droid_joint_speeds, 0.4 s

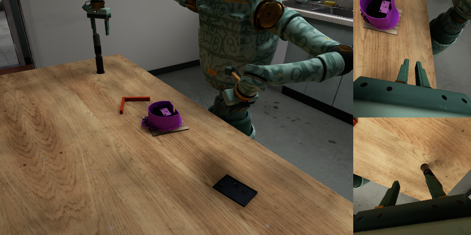R joints 130 68 -125 81 -110 104 -64, 492 -507 253, 0 1 -100, 64 -76 -1, 62. L joints 33 78 -33 107 142 -97 125, 377 340 155, -14 -55 -82, -97 25 0, 16. Torso joints 299. Base. Camera 1034 951 649, -50 -70 -52, -82 57 2

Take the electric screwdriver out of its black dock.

[-0.15, -0.02, 0.10, -0.62, -0.03, 0.09, -0.45, 0.44, 0.01, 0.02, 0.01, 0.01, 0.01, 0.00, 0.00, 0.85, -0.006, 0.000, 0.000, 0.000]
